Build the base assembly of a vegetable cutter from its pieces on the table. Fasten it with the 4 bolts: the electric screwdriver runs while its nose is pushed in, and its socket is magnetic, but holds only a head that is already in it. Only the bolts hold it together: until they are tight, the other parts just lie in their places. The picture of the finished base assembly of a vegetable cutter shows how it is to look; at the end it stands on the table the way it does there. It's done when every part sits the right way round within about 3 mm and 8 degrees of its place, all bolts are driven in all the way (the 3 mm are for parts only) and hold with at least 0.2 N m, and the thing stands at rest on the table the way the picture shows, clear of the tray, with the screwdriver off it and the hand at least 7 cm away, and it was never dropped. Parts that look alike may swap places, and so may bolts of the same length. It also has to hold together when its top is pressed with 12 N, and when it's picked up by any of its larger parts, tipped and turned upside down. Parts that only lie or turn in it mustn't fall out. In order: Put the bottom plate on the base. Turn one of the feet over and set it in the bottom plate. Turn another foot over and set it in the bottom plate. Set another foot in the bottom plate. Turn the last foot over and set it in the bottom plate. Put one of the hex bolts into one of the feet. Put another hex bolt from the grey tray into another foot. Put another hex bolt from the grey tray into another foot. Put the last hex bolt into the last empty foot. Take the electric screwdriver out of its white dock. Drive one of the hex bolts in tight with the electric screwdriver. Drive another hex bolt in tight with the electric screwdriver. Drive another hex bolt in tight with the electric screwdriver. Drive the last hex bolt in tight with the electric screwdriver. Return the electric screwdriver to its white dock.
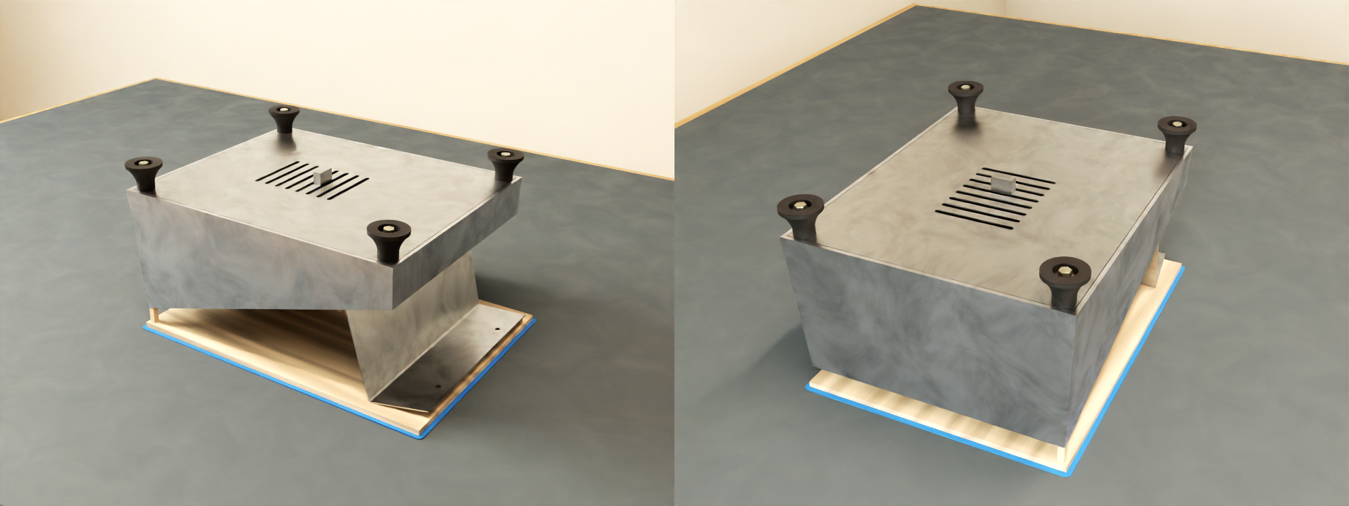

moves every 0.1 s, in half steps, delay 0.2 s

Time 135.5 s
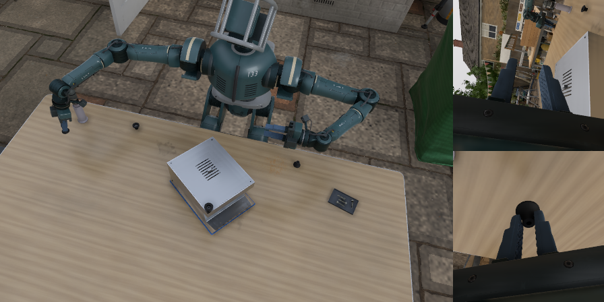C554 R340805496486598484550493413016e396751564 L551756465402501521501600500030e658753506

R587432481496512469500
R594444481496512469500
R600452480497512467500
R604460479498510468500
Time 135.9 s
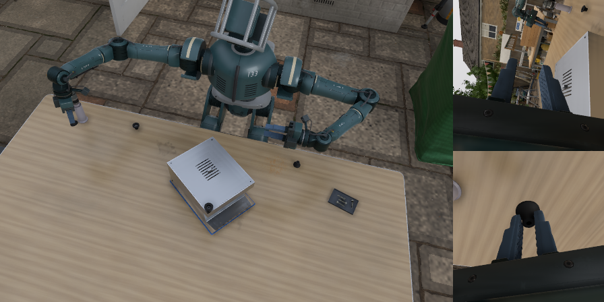C554 R354790493502598481540482410016e396750564 L551756464402501521501600500030e658753506

R607464477498510468500
R610468478500512468500
R612474477501512467500
R614478477501510467500
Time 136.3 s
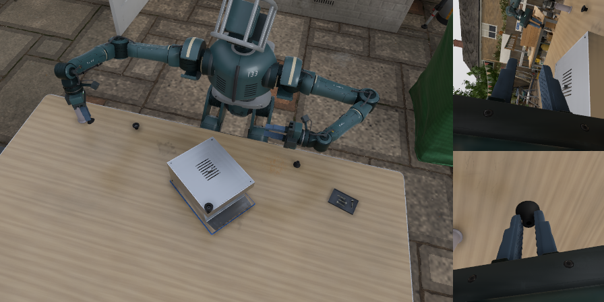C554 R376781489522595478528472408016e396750566 L551756465402501521501600500030e658753506

R613480479501510467500
R613480479502510469500
R616480478502510469500
R617482475504510468500
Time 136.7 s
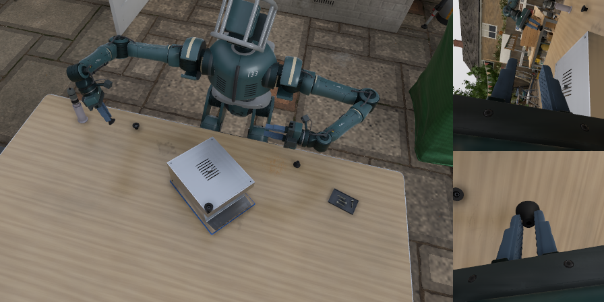C554 R399776484541588477514469406016e396750566 L551756464402501521501600500030e658753506

R616484476504510468500
R614486477506508467500
R614486477506508467500 L500500500500500500518
R611486475506508467500e499494481 L495500498
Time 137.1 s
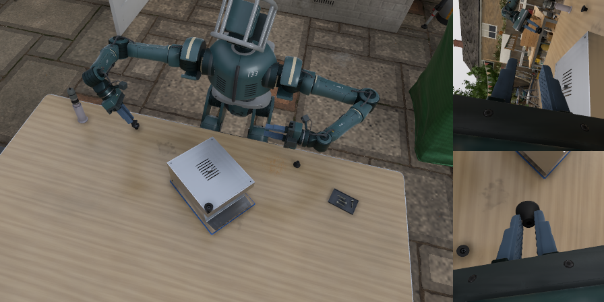C554 R426771479559577475499470405016e396750565 L551756465402501521501600500030e658753506

R612488477506508467500 L486500497e495502487
R611490480508506468500e498496475 L473502498
R613490479508506468500 L462502496e487512469
R613486479508506468500e499494461 L452500494
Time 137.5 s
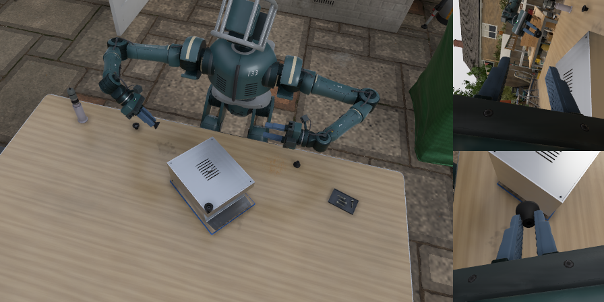C554 R450769475573563475488476404016e395750560 L549756464402501521501600500048e657753504

R612486477510504468500 L442500490e475514450
R610480478510504468500e504492446 L435498490501500502500
R608484479510504468500 L433502489e465518441
R606476480509504470500e509494438 L435498490500500500500
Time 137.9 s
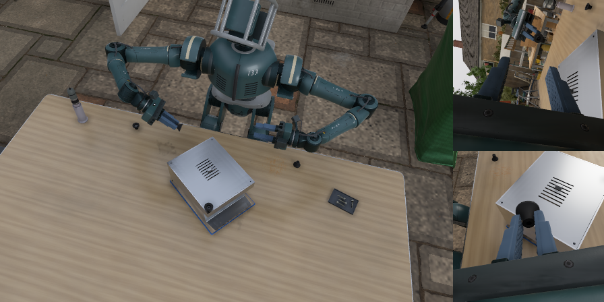C554 R470765471583550476481485403016e395750553 L540756463402501522500600500048e654753496

R608474479510502472500 L436500492e463512448
R602468479508502477500e518486428 L447496498
R594476482506502482500 L456500503e474510468
R574476486502502490500e521480441 L464496506
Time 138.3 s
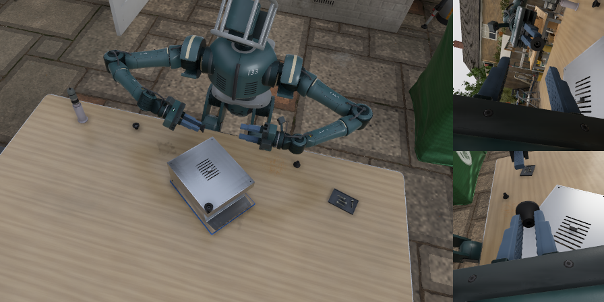C554 R495760466592532478478497403016e398750535 L524756461403500522500600500048e644756482

R552488489 L466502508
R527490491 L469498509
R509502496 L469504509
R502500499 L474500506
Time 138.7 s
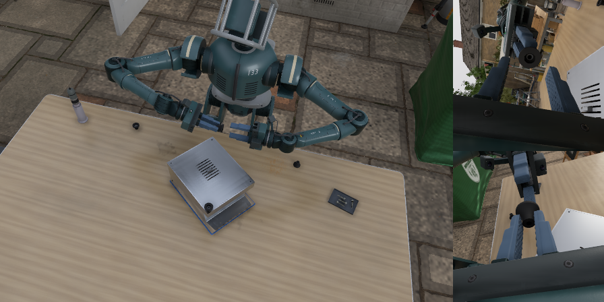C554 R509756464594527478477500403016e402747526 L516756462402500522500600500048e640756477

L480500504
L488500503
hold
hold
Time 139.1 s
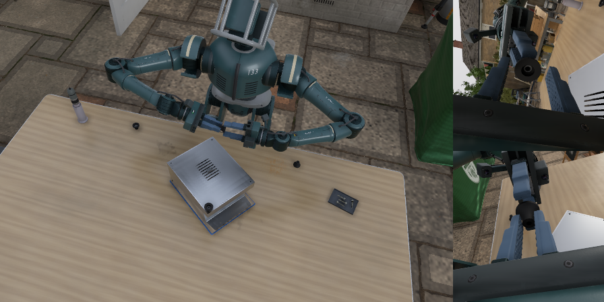C554 R510756463594526478477500403016e402747525 L511756463402500522500600500048e637756474

L500500500
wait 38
L500500500500500500460
L500500500500500500460
L500500500500500500460
L500500500500500500463
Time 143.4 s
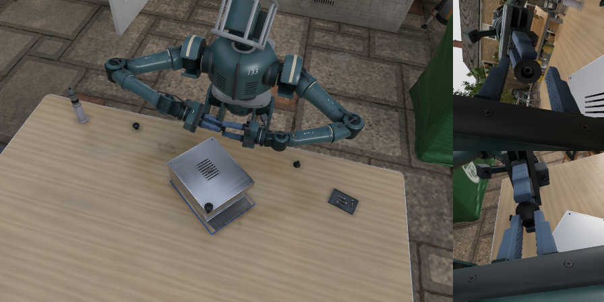C554 R510756463594526478477500403016e402747525 L511756463402500522500600500042e636756474

hold
hold
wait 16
R500498500499500498515
R500498500499500498514
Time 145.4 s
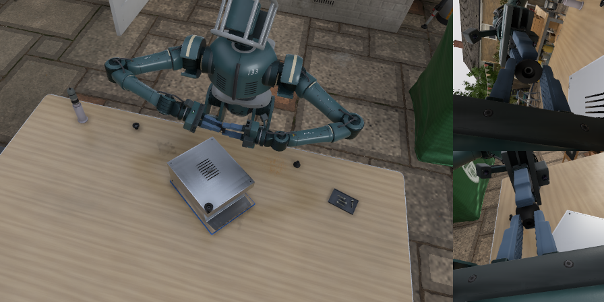C554 R510756463594527478477500403016e402747525 L511756463402500522500600500032e636756474

hold
hold
R498502501 L502500499
R482500503 L512500497
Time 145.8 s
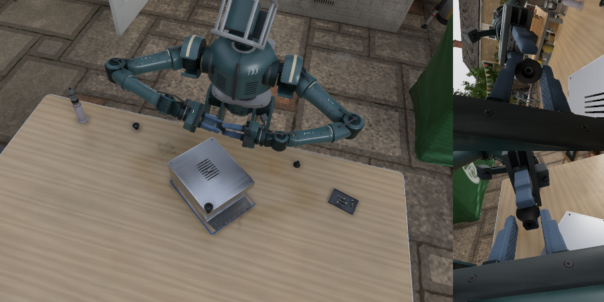C554 R510755463594526478477500403030e402747526 L511756463402500522500600500032e636756474

R463500509500500500517 L524500494499500498500
R442502517501500502500 L535502485498500490500
R431502527502500504500 L540504472495500478500
R417506539504500509500 L539508464491502463500
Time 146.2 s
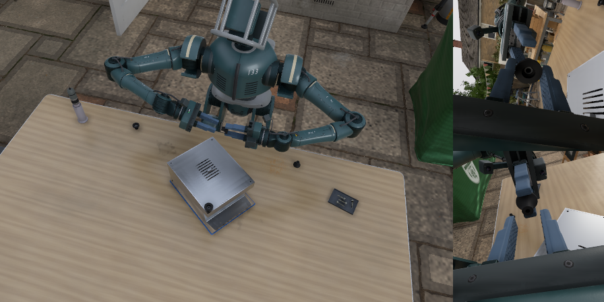C554 R503756465594526478477500403040e399748532 L516756462402503522503600500032e639754477

R406508550506500515500 L535512459490502450500
R402514556508502520500 L533516454488500444500
R401518559508504525500 L533518449487498443500
R404522560509502527500 L531522450487498443500
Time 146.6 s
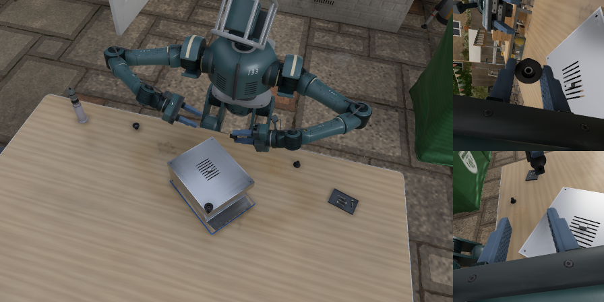C554 R484757475591536478475502403047e395748551 L524759453409535521535594493032e640741478

R405524559508502525500 L532524452488500444500
R405526557508504525500 L532530452488500444500e456440482
R405530557511504526500 L533534454488500444500
R406536556510502524500 L532538458488500444500
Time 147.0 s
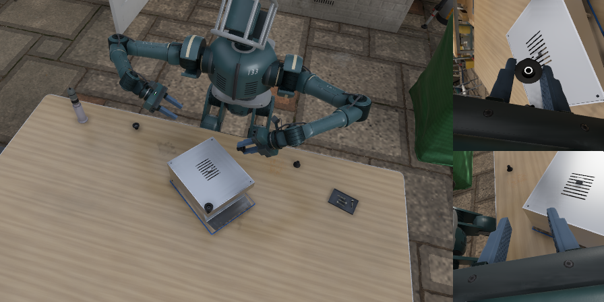C554 R463762488582553478472502404047e396748571 L531764443431570516569571486032e632728474

R406542554508502525500e517506562 L530544462488500444500
R407546554508504525500 L526550468488500444500e436456481
R409550553509504527500e520506552 L523552473488500444500
R411558552509504527500 L521552478487500447500
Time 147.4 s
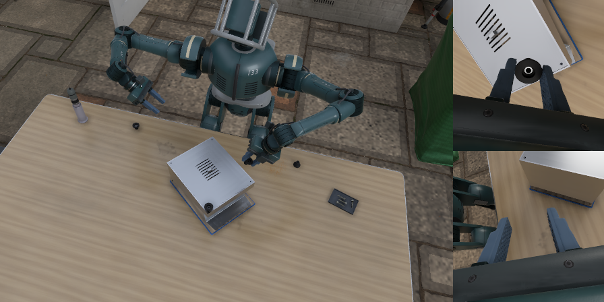C554 R443771499571568479469503405047e400749584 L537773435465593509591536481032e620719470

R415568551508504525500 L517554484489502453500
R420574548508504525500e521500539 L511550489492502466500
R427580543508504525500 L508548494495500483500e470498486
R437588535508506525500e514498524 L506536498498500494500
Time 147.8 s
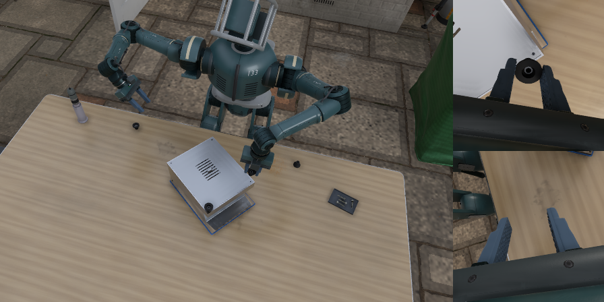C554 R427782509559579481466503406047e404749592 L541783431495600501598505479032e609715467

R445596529506506526500 L502526499
R454604524506504524500
R464602517507504521500 L498502501500500500500
R479592511504502516500 L500500500
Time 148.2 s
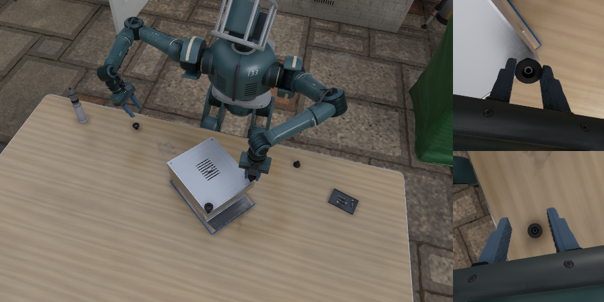C554 R413805517541590484462501408047e408748599 L542790430500600500598500479032e605716465

R489576505
R495554504 L500500500
R499536503501502502500e496506495
R501518502
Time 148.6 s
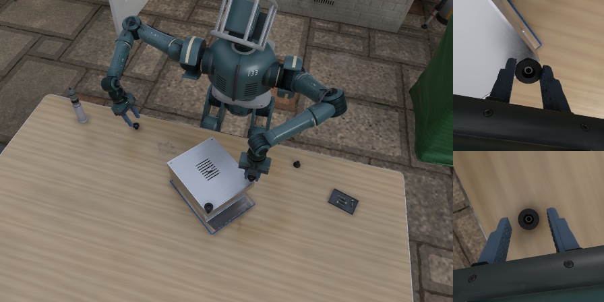C554 R410821519535592485461500408047e406746596 L542790430500600500598500479032e605716465

hold
hold
hold
R500500500
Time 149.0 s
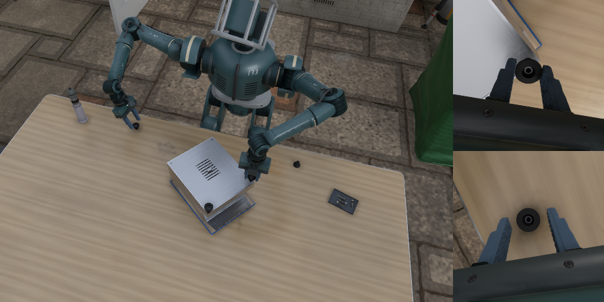C554 R410824519535593485460500408047e406747596 L542790430500600500598500479032e605716465

hold
L500500500
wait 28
L500502500
L500508500
L500512500
L500512500
L500510500
L500508500
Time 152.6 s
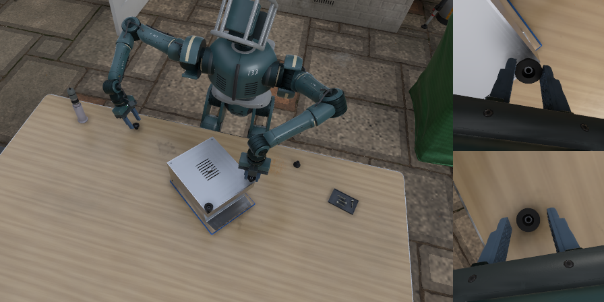C554 R410824519535593485460500408047e406747596 L542791430500600500598500479032e605716465

L500506500
hold
hold
hold
